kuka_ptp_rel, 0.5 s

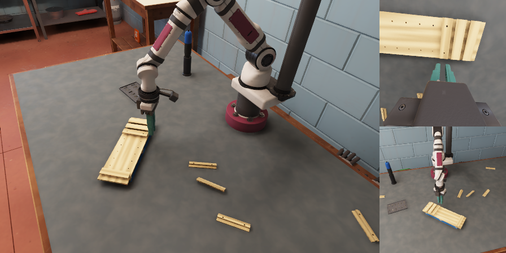R joints 10 38 105 -11 43 21, 395 -71 58, 0 0 -100, -67 -74 0, 12. Camera 667 580 685, -42 -63 -66, -85 53 4

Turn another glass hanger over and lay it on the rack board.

PTP_REL {A1 -3.65, A2 3.76, A3 -9.78, A4 2.48, A5 26.89, A6 -13.51}
GRIP(22.4)
